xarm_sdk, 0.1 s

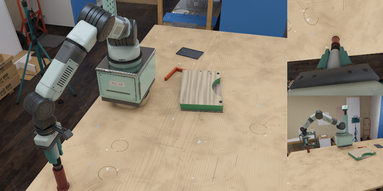R -36 -600 926, 2 1 -100, 7 -100 0, 32. Camera 557 -1236 1749, -30 76 -58, 94 34 -5
arm.set_servo_cartesian([-36.4, -599.7, 926.3, -179.8, -1.3, 3.8])
arm.set_gripper_position(288)

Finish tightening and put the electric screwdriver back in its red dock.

arm.set_servo_cartesian([-36.4, -599.7, 924.8, -179.8, -1.3, 3.8])
arm.set_gripper_position(0)
